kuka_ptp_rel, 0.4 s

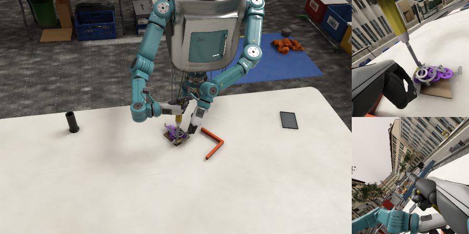R joints 59 28 -21 45 128 -94 1, 552 -202 1014, -57 82 6, 82 57 4, 0, tips 67 94 80, 22 36 67, 5 33 57. L joints 75 -12 -92 52 40 -42 66, 562 -189 797, -3 -27 -96, -93 36 -7, 0, tips 18 -40 106, 19 -50 107, 7 -45 63. Torso joints 262. Base. Camera 1457 -477 1876, -67 16 -72, 20 98 4

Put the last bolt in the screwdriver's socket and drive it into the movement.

R: PTP_REL {A1 -0.19, A2 -0.24, A3 -0.01, A4 -0.68, A5 -0.19, A6 -0.24, A7 -0.77}
